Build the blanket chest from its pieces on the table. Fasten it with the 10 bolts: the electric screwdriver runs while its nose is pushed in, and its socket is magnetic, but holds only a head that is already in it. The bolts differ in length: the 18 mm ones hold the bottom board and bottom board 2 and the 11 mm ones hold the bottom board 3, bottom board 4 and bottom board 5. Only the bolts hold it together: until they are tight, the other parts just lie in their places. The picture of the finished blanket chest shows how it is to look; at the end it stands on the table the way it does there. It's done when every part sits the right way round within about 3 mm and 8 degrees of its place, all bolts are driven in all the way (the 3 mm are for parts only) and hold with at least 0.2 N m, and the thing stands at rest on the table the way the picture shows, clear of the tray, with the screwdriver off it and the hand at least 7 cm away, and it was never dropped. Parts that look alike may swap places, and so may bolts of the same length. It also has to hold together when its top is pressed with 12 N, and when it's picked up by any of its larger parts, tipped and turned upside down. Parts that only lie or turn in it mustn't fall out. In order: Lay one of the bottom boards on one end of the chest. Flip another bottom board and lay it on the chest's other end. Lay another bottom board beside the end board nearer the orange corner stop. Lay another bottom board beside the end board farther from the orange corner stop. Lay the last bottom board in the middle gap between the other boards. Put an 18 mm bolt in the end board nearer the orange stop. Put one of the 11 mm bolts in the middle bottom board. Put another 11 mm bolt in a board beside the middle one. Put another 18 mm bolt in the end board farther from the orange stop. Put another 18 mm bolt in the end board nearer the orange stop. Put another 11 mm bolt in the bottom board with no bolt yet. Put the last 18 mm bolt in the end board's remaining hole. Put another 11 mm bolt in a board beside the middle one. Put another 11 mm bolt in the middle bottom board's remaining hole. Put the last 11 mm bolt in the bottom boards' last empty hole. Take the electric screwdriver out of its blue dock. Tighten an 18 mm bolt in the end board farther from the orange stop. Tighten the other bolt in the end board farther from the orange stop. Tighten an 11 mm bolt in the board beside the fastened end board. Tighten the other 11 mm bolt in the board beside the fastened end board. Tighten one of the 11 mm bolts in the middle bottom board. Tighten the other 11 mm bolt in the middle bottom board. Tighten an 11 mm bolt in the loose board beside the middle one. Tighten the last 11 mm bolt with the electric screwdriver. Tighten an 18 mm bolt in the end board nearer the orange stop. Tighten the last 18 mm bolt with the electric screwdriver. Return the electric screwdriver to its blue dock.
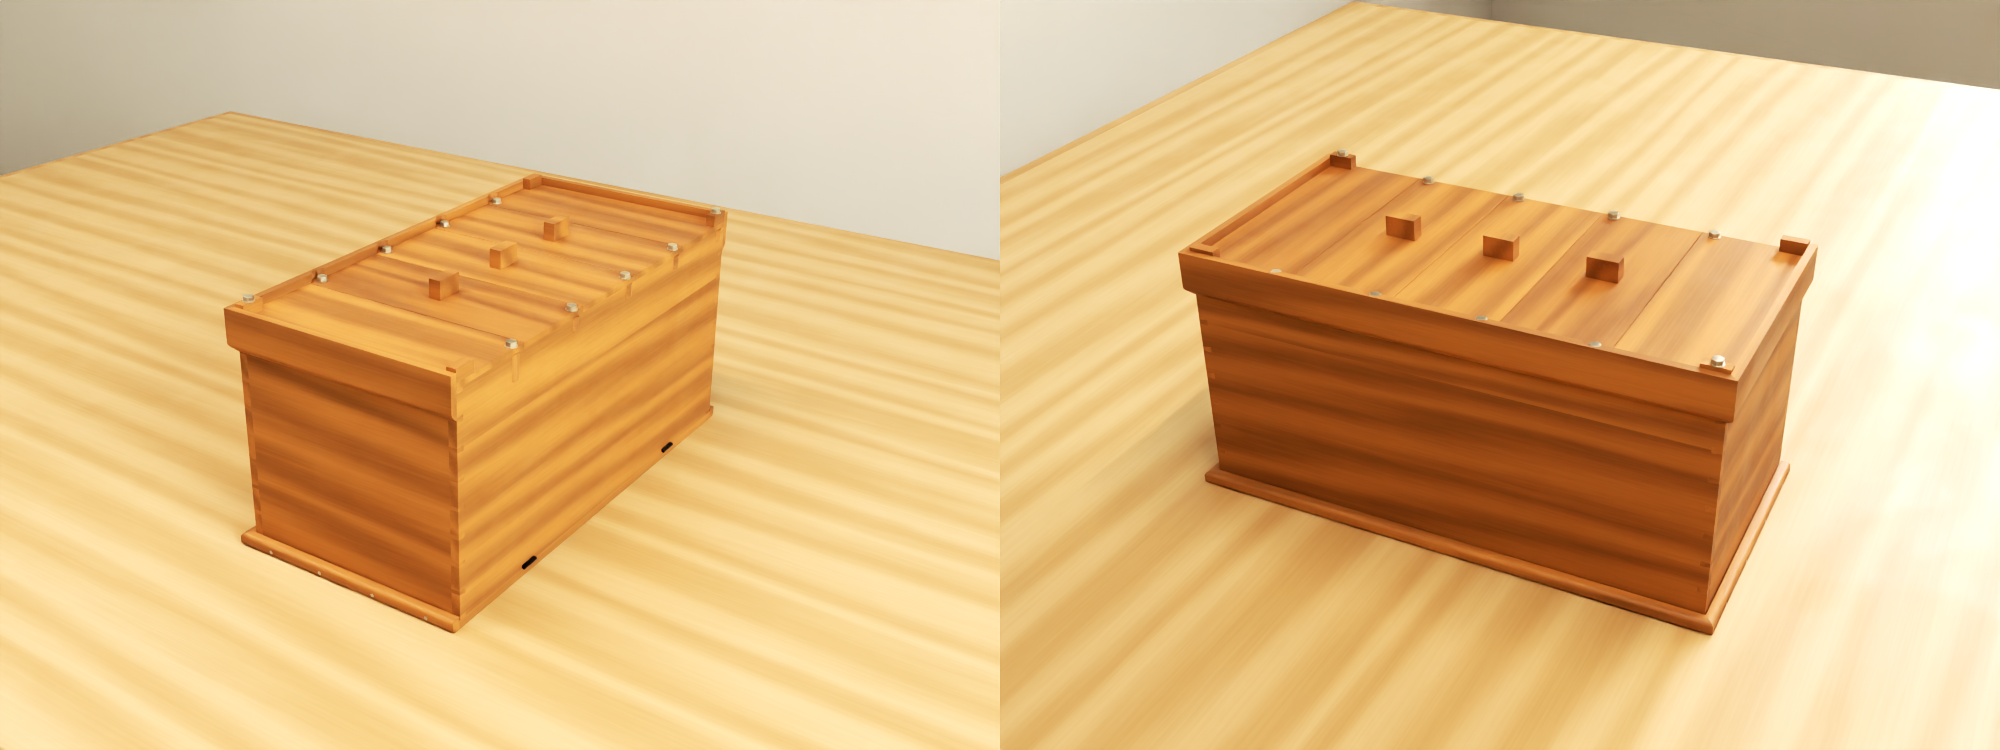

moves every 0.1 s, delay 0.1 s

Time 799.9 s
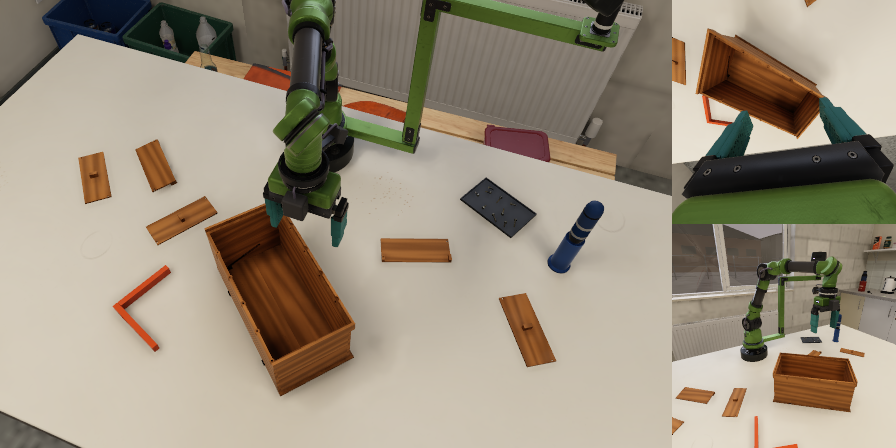C555 R489678373500600500593500464094e490626451

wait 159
R500500500500500500480
R502500501500501500500
R505501503500503500500
R511507508500507500500
R517514512500511500500
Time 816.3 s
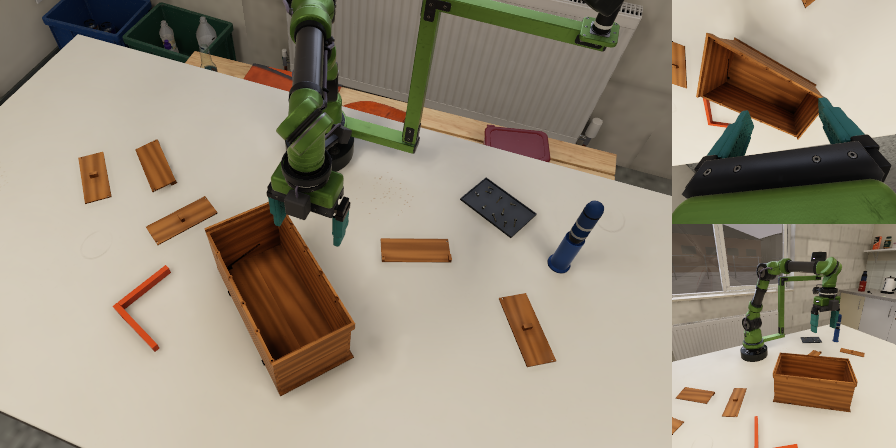C555 R491678374500600500592500461084e491626451

R522523515500514500500
R527530518500517500500
R529533519500518500500
R529534519500518500500
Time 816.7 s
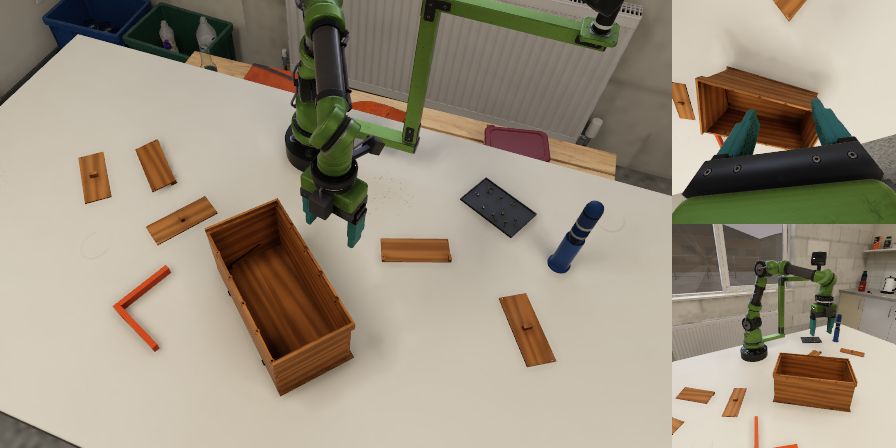C555 R501689381499600500581500441074e493623458

R529535519500519500500
R528535519500519500500
R528535519500519499500
R529535519500519499500
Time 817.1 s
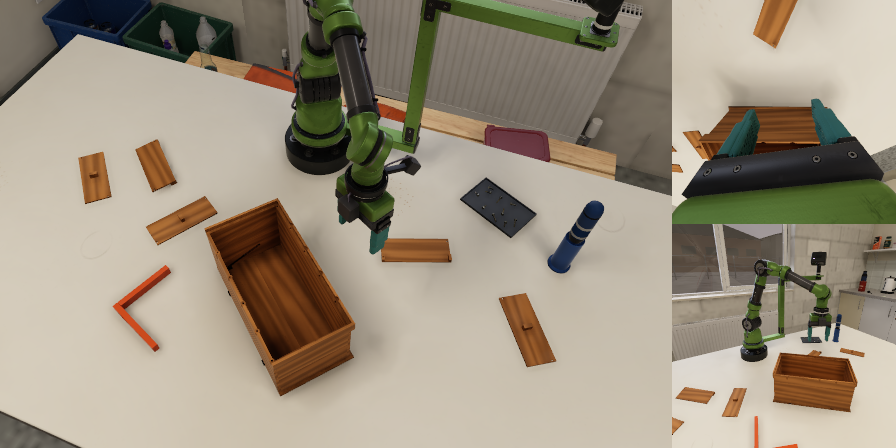C555 R514705390499600500561500421074e496622461

R529535519500519500500
R529534519500519500500
R529534519500519500500
R529535519500518500500
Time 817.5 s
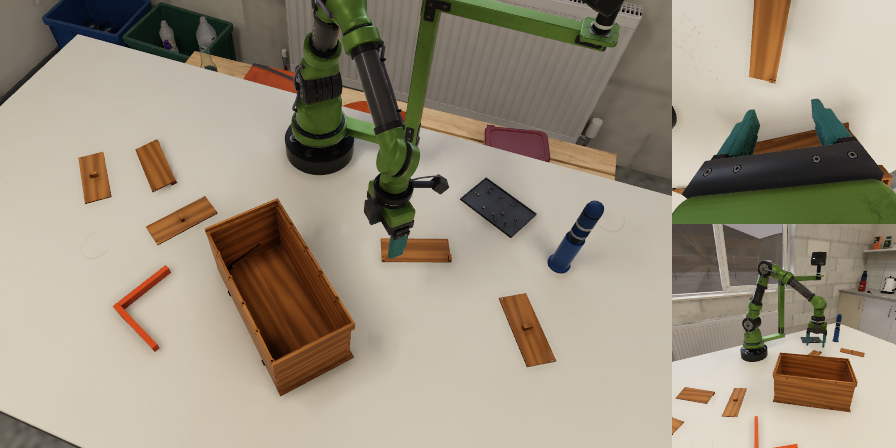C555 R527720398499600500536500407074e500623460

R529536519500518500500
R527534518500518499500
R523531515500515499500
R518526512500512500500
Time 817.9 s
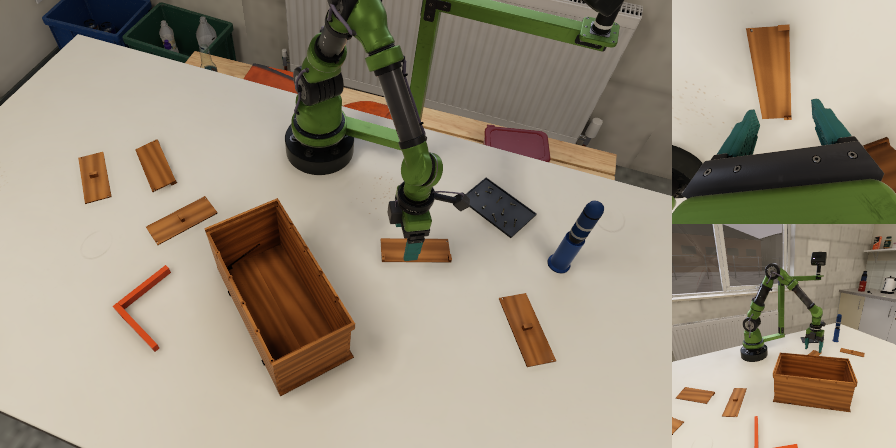C555 R539736407500600500510500401074e507626456

R512519508499508500500e508506491
R506512505500504500500
R502506502
R501501500500500499500
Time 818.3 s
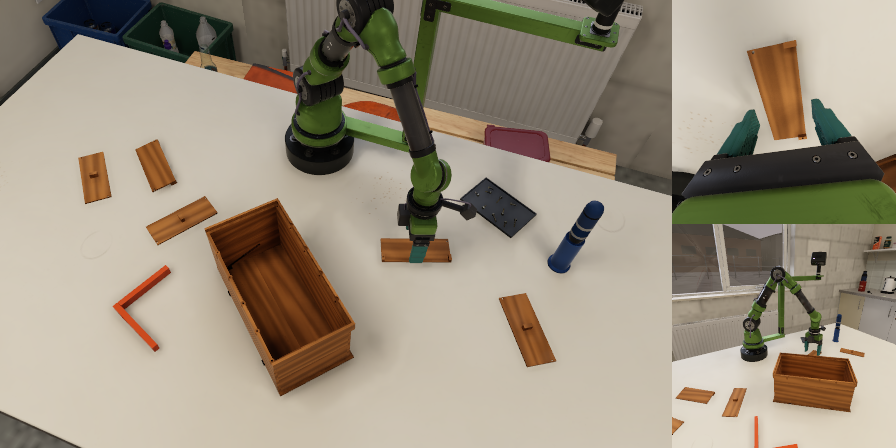C555 R543744410499600500500500400074e512629452

hold
hold
R500500500
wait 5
R500501500
R501503500
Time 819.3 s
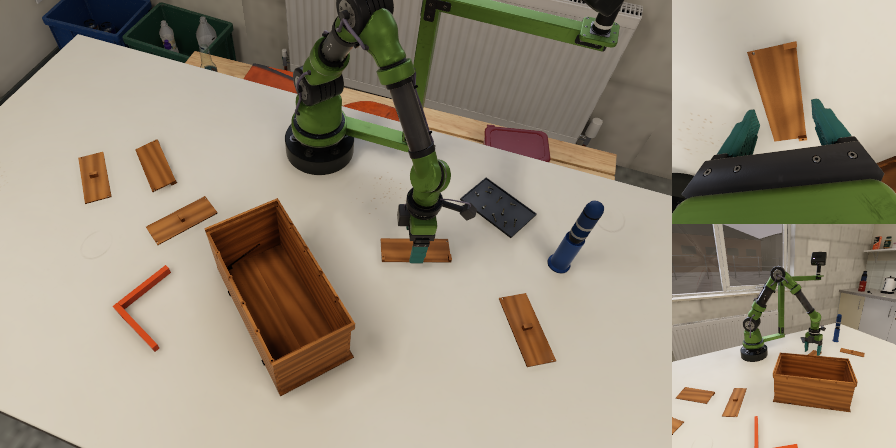C555 R543744410500600500500500400074e511629452

R502506501
R503509501
R502511501500501500500
R501510500
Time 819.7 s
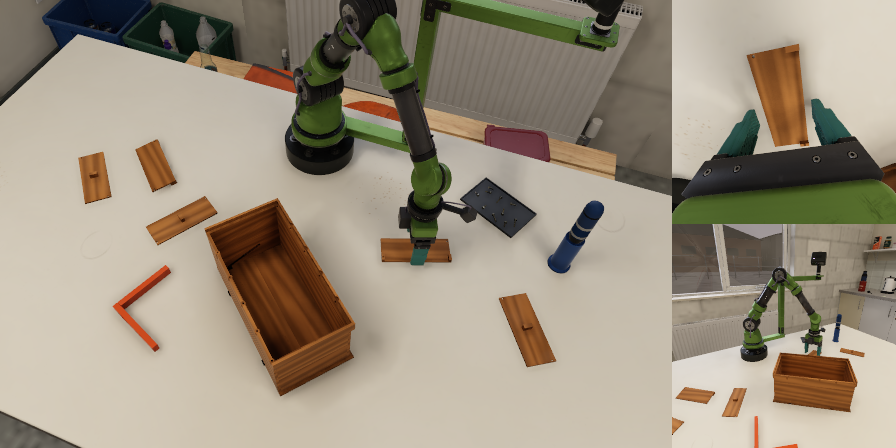C555 R544747410500600500500500400074e513630450

R500508500
R500506500
R500503500
hold
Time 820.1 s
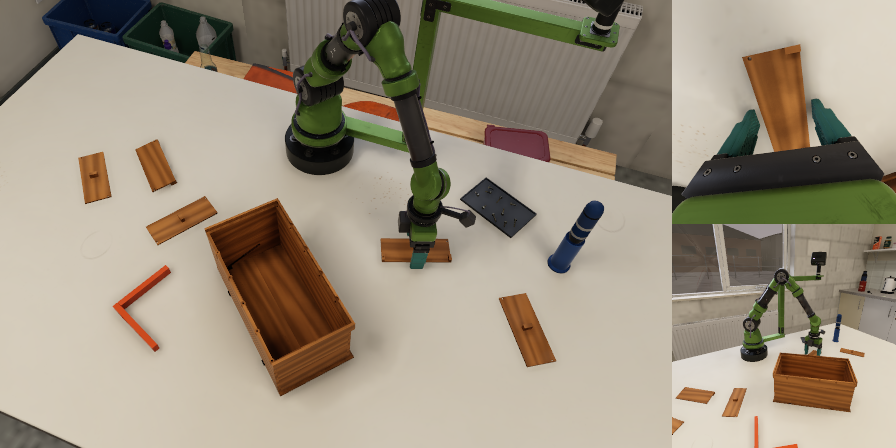C555 R544750410500600500500500400074e514632448

hold
R500500500500500500480
hold
hold
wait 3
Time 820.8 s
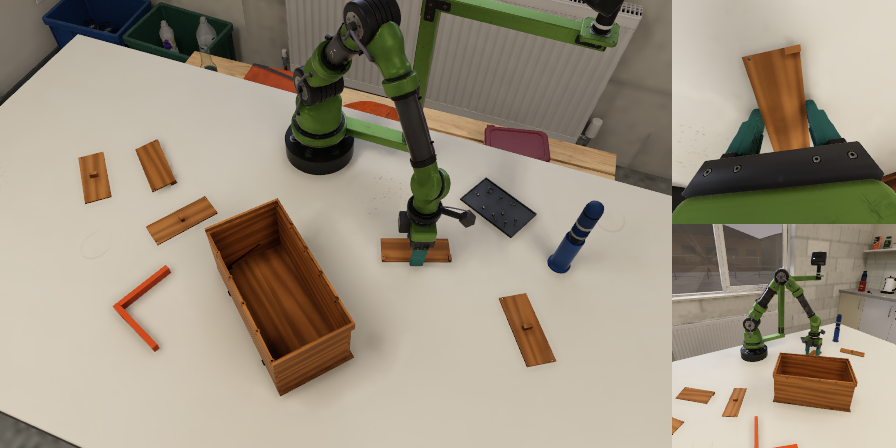C555 R544750410500600500500500400059e514632448

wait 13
R500498500
R500494500
R500491500
R500486500500499500500
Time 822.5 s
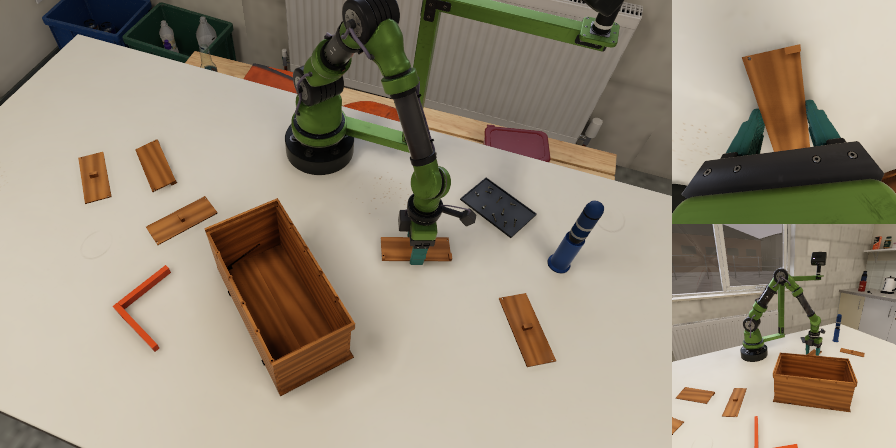C555 R544748410500600500499500400059e514631449

R499479499
R498472498500498500500
R497466497500496501500
R494461494500495501500
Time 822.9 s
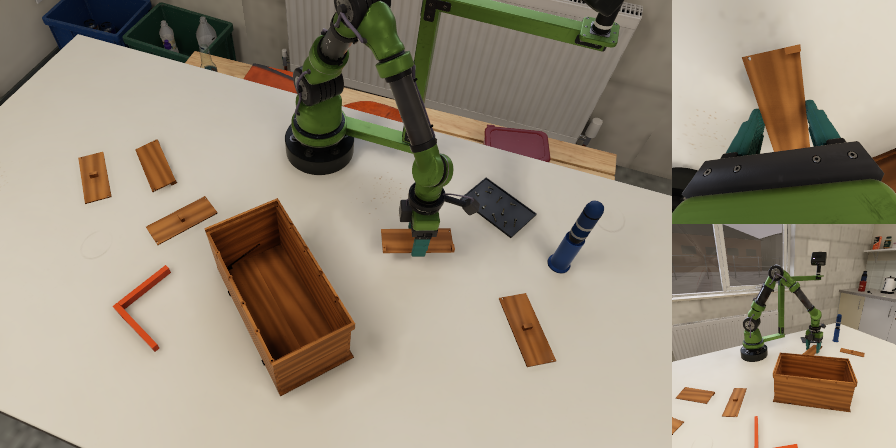C555 R544738410500600500502500400059e510627454

R491458491500495500500
R488457488501494500500
R484459484501494500500
R481461481500494500500
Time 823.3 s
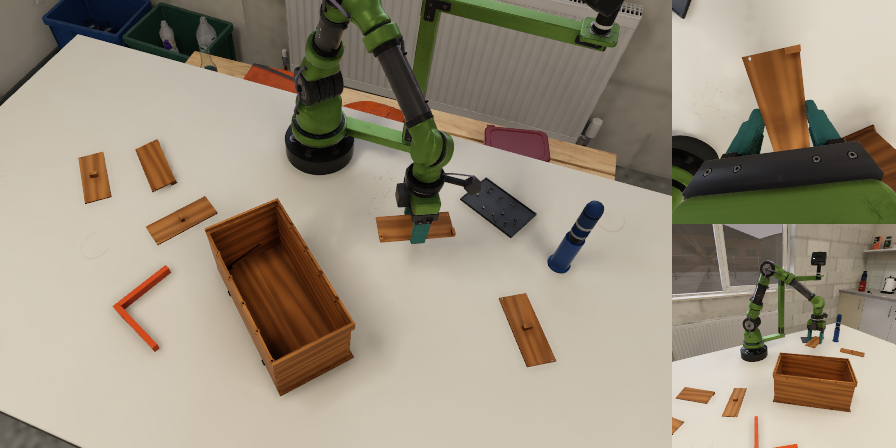C555 R539719405500600500511500401059e504623461

R477464478500494500500
R474469475500494500500
R472474471500494500500
R470479469500494500500
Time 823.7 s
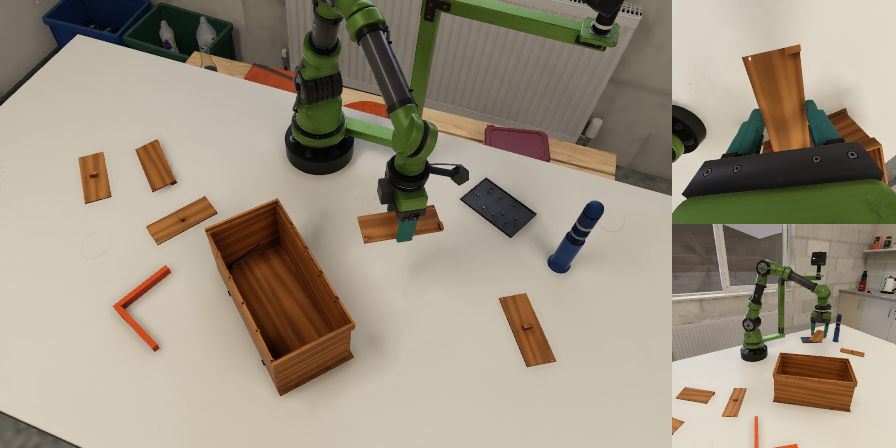C555 R529704395500600500520500402059e500622463

R467485468500494501500
R466490467500494501500
R465495467500494500500
R465498466500494500500
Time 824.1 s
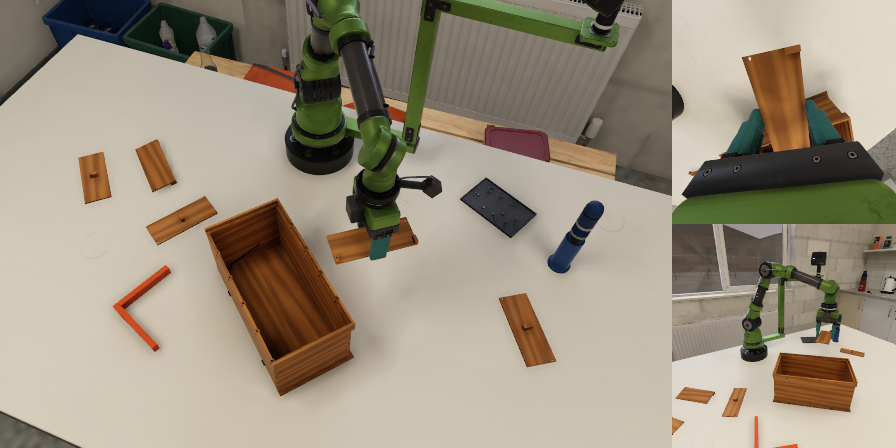C555 R515698380500600501529501404059e498624456

R465499466499494500500
R465500466499494500500
R466501466500494500500
R468505467500494500500
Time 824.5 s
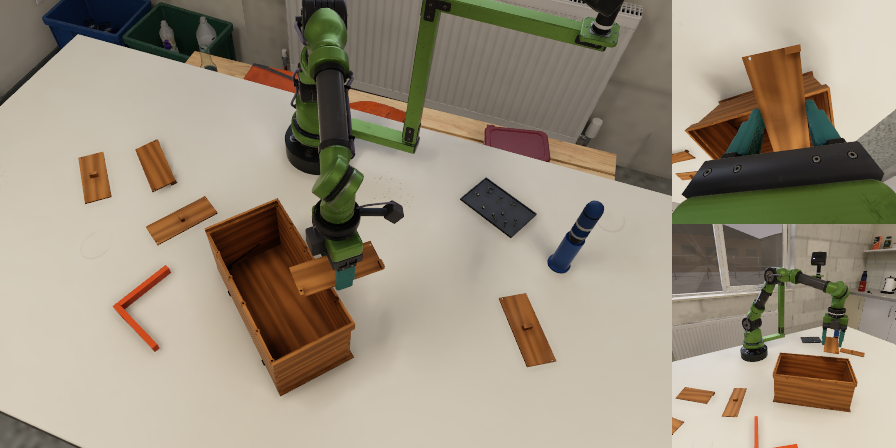C555 R499698365500600500538500407059e495630444

R470511469499494500500
R475517474499494500500
R481522481500495500500
R488522488500497500500
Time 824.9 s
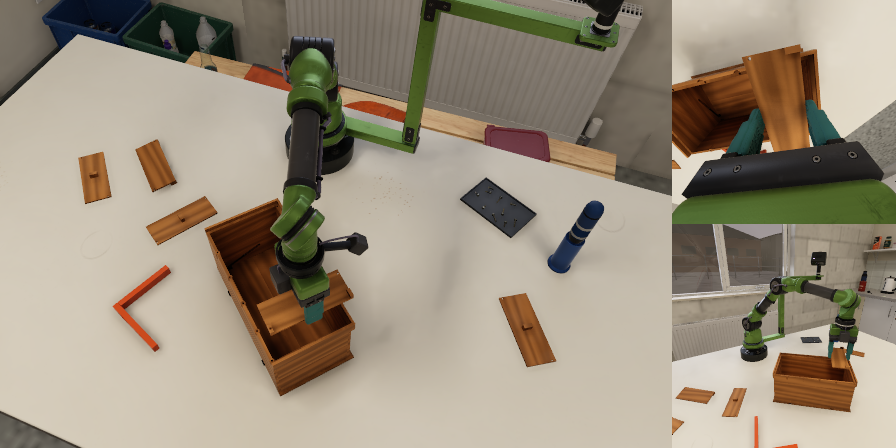C555 R487703353500600501546500411059e490640431

R494518494
R498512498499499500500
hold
hold
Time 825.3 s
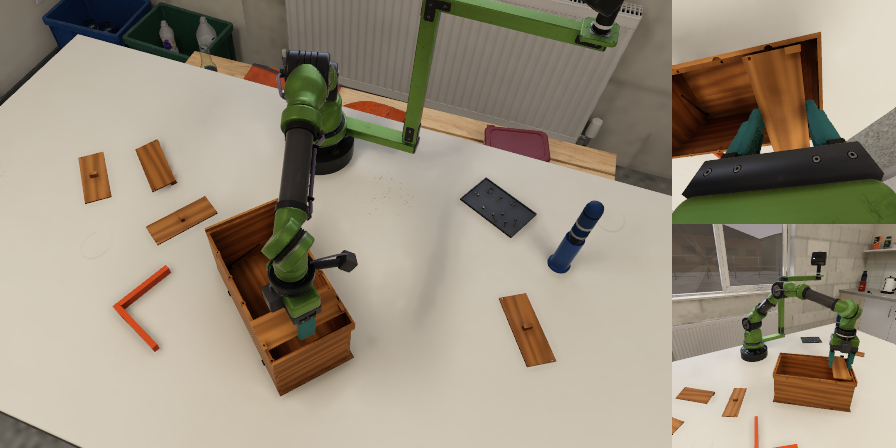C555 R485710350500600500548500412059e489644427

hold
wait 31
R500502500
R501504500
R501506500
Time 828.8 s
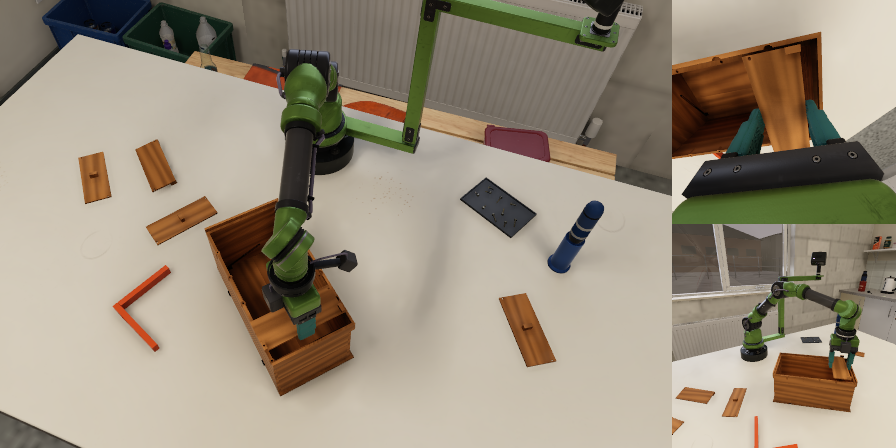C555 R485710350500600500548500412059e489644427

R501507500
R501506500
R501505500
R501503500
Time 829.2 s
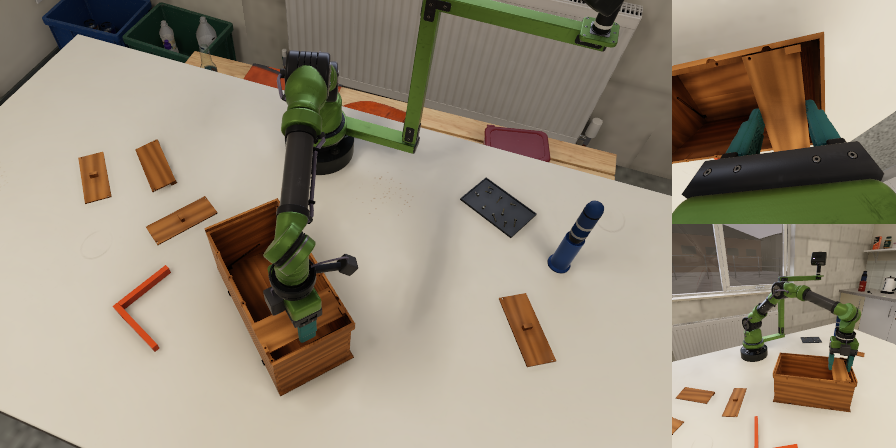C555 R485713350500600500548500412059e489644427

R502502501
hold
R501501501501500500514
R501501501501500500505
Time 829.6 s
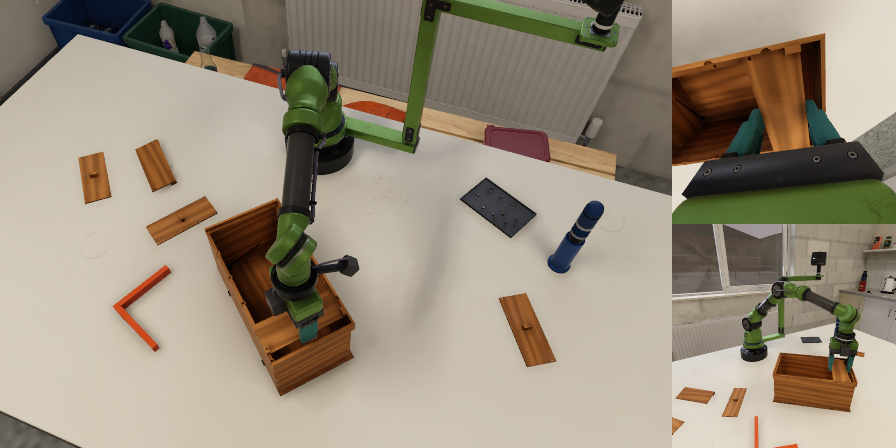C555 R485714350500600500548500412059e489644427

hold
hold
hold
hold
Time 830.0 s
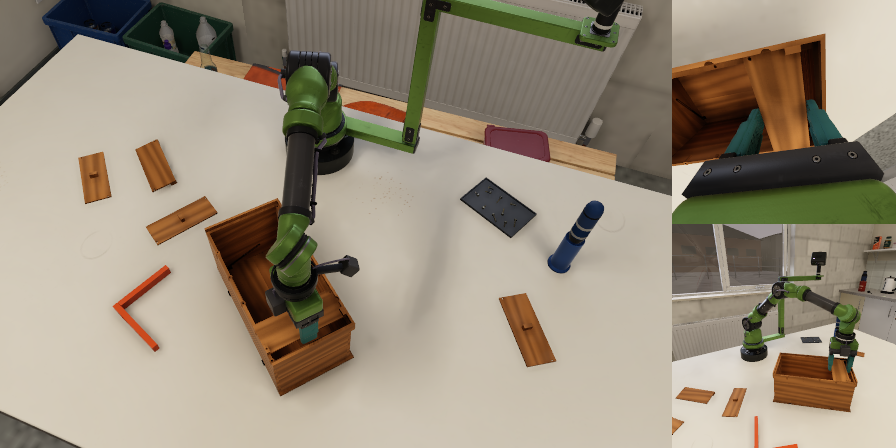C555 R486714351500600500548500412064e489644427

hold
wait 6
R501499500498500498500
R501499500495500497500
R500498500492500496500
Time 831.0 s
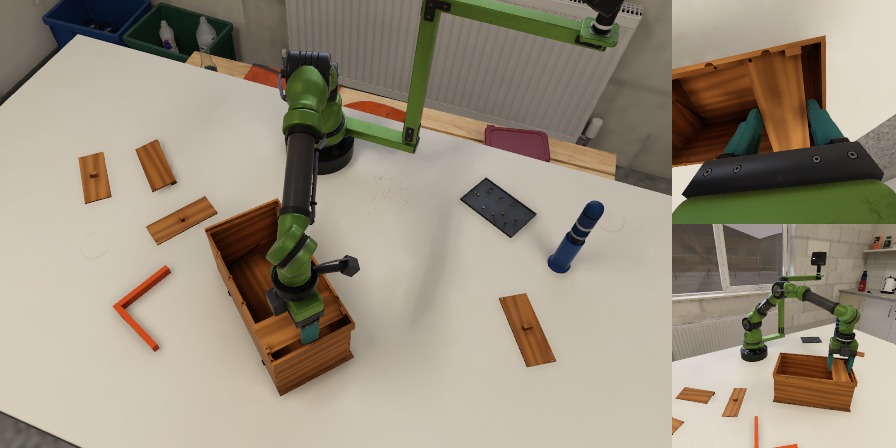C555 R486714351501600499548499412064e489643427

R500497500489500494500
R500498500489500494500
R500498499491500495500
R502498497494500497500
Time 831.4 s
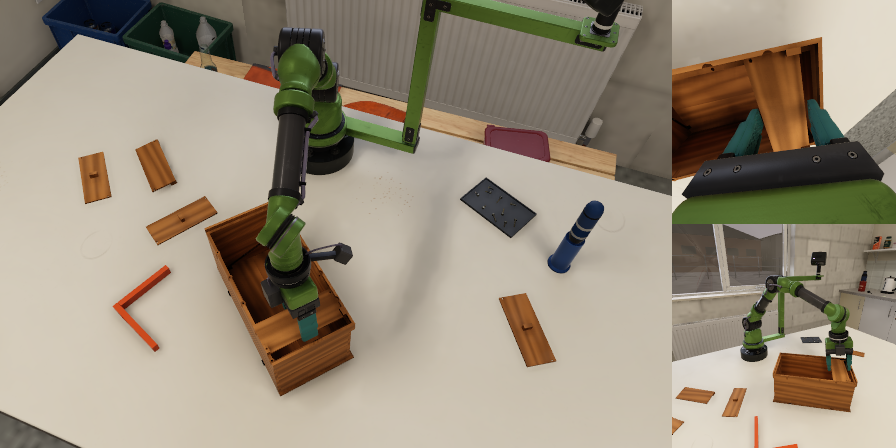C555 R486713351509598485547483414064e486637434

R504500495
R505500493499500499500
R505500493
R504500494
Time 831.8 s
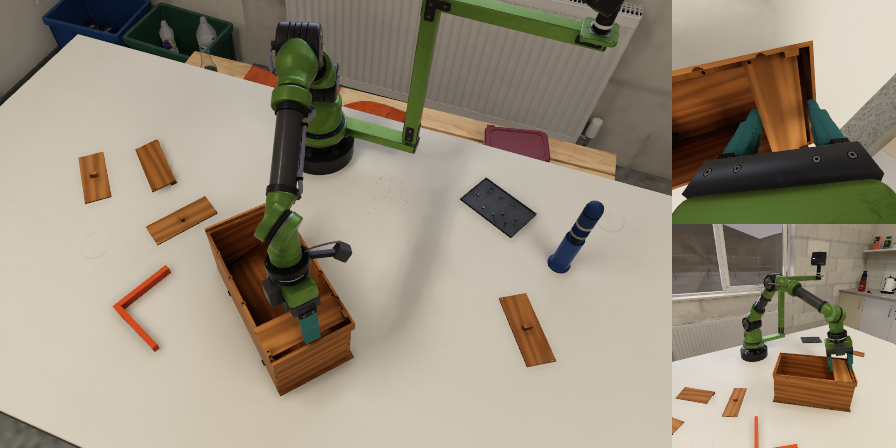C555 R487713349512597479546476415064e485636435

R504500495
R503500497
R502500498
hold
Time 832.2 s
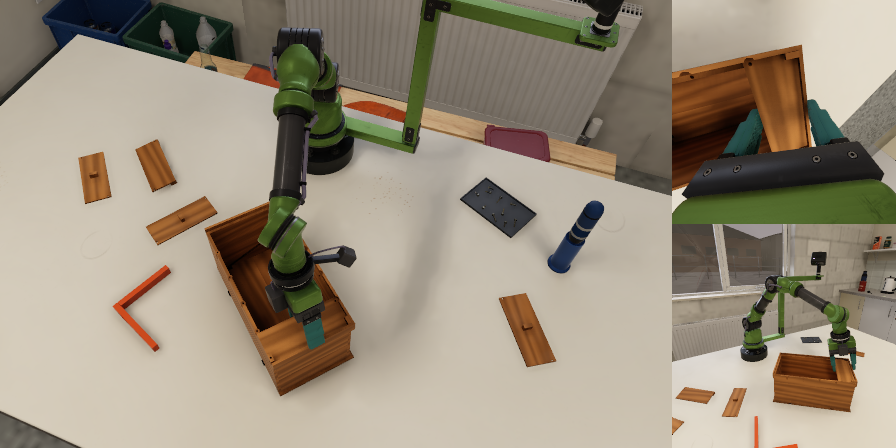C555 R489713347512597479546476415064e486638433

hold
R500499500
R499497501
R498493502
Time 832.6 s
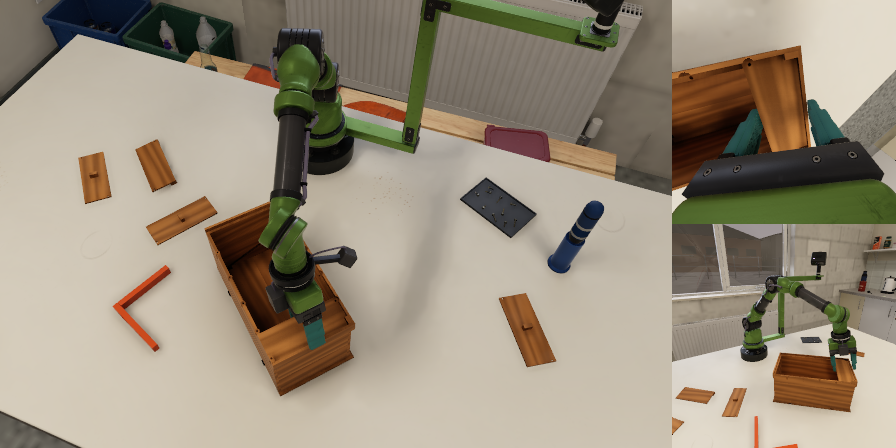C555 R489713346512597479547476415064e486638433

R498489503
R498489502
R499491501
hold
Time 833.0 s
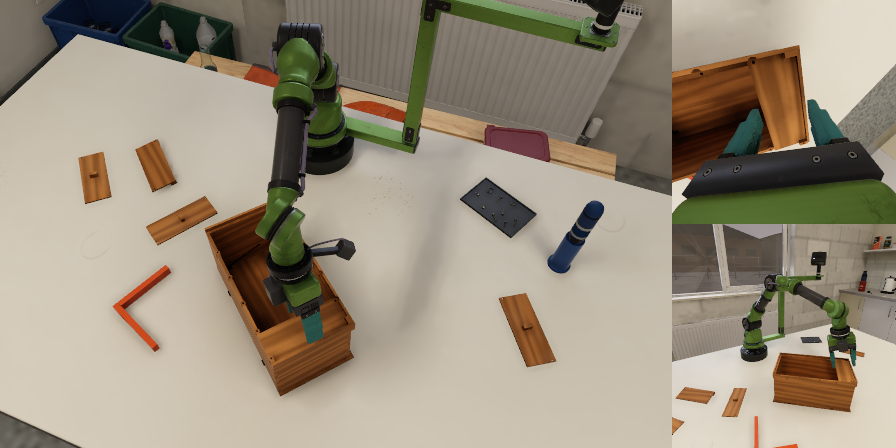C555 R488709347512597479546476415064e486636435

hold
hold
R500500500
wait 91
R500499500500500500508
R498495502500501500500
R496490505501503500500
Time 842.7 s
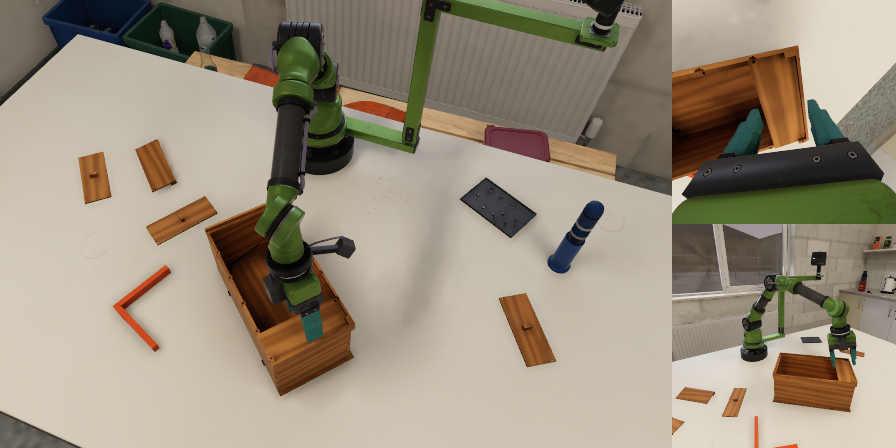C555 R488708347512597479546476415064e486636435

R490486512502506499500
R484484520502508499500
R476485528503511499500
R471488534504512498500
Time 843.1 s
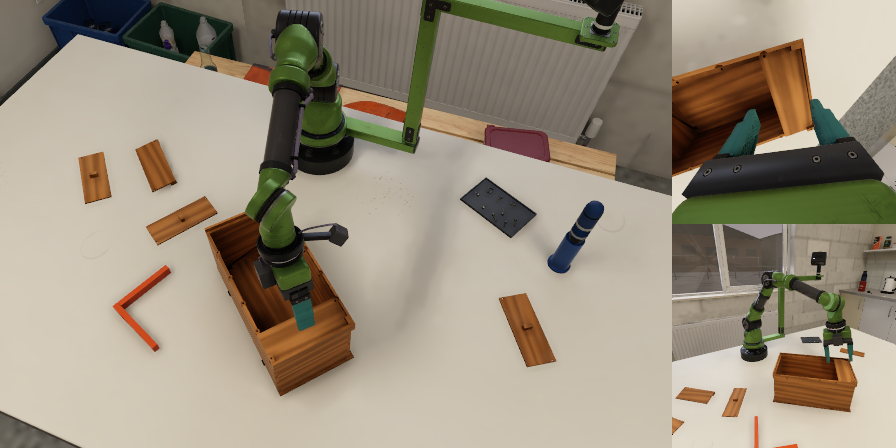C555 R484702353512597480539477411072e485632440

R469492538504513498500
R468497540504514498500
R468500541504514498500
R467501540504514498500
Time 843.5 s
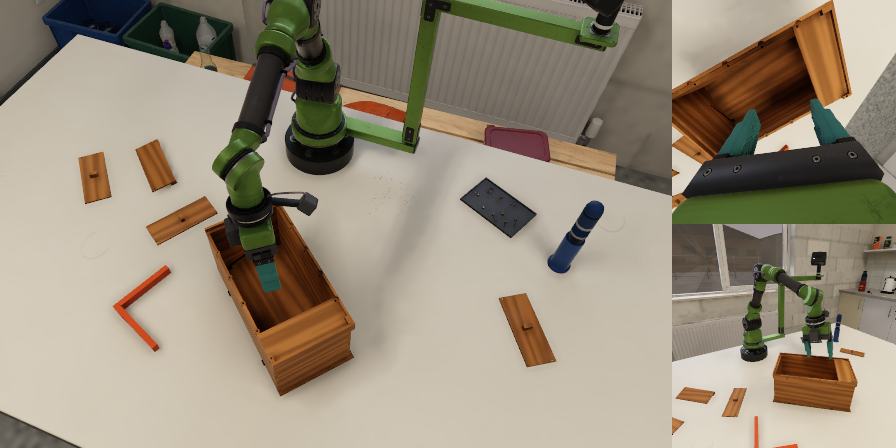C555 R470698369511598483520481404072e483626452

R467501540504514499500
R467501540505514499500
R467501540505514499500
R467500540504514499500
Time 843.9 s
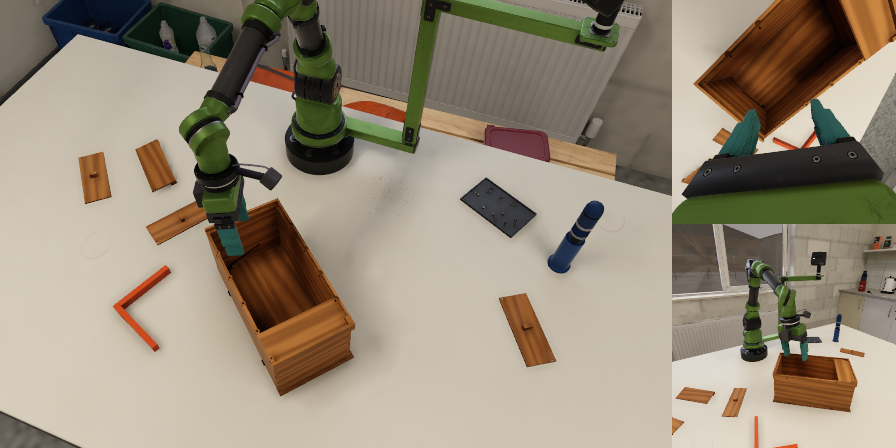C555 R456699386510599487498487401072e482622462

R467500540504514499500
R468500540504514499500
R467500540504514499500
R467499540504514499500
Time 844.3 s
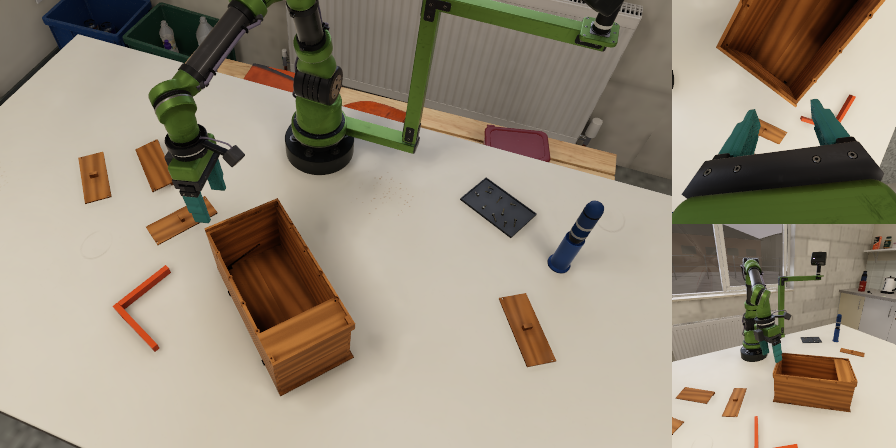C555 R441699404509599490476492403072e482620469

R467499540504514499500
R467500541504514500500
R467502540504514500500
R468505540503514500500
